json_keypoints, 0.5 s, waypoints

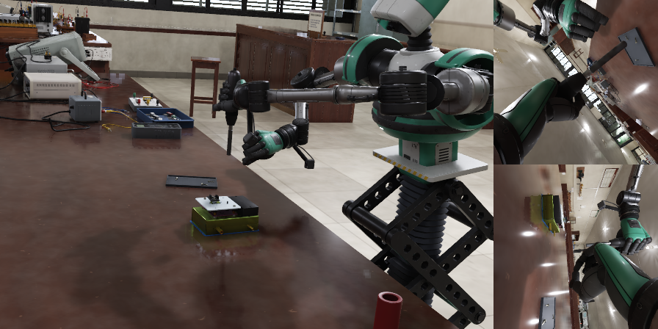R 480 -160 91, 81 -20 -55, 46 80 39, 0, tips 18 40 106, 19 53 108, 7 44 70, -10 41 62, -21 40 56. L 594 -126 274, 64 -76 -9, 76 63 13, 0, tips 35 -64 103, 20 -40 66, 6 -38 66, -10 -34 61, -22 -33 58. Base. Camera 1105 1400 540, -37 -89 -26, -93 36 8
{"right": {"points": [382.9, -136.1, 157.0, 475.5, -167.7, 86.8, 484.7, -151.8, 94.6], "thumb": [17.7, 40.0, 106.0], "index": [19.2, 52.9, 107.7], "middle": [6.7, 43.7, 69.7], "ring": [-9.8, 41.0, 62.3], "little": [-20.9, 40.2, 55.8]}, "left": {"points": [516.2, -34.4, 285.0, 601.2, -119.2, 275.2, 585.9, -131.9, 272.5], "thumb": [34.9, -64.4, 102.7], "index": [20.2, -39.6, 65.7], "middle": [6.1, -38.1, 66.0], "ring": [-9.6, -34.4, 61.4], "little": [-22.1, -32.7, 58.5]}, "base": [0.0, 0.0, 0.000]}

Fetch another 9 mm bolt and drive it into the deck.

{"right": {"points": [375.5, -121.0, 150.9, 481.9, -140.1, 97.8, 486.1, -121.3, 103.4], "thumb": [17.9, 41.7, 105.2], "index": [19.5, 50.7, 106.3], "middle": [6.6, 43.8, 69.0], "ring": [-9.9, 41.0, 62.5], "little": [-20.7, 40.2, 55.8]}, "left": {"points": [515.7, -34.2, 287.1, 600.6, -118.9, 276.5, 585.3, -131.6, 273.8], "thumb": [34.7, -64.4, 101.9], "index": [21.2, -45.6, 57.7], "middle": [5.2, -45.1, 59.0], "ring": [-10.6, -42.3, 55.3], "little": [-21.4, -39.6, 48.4]}}
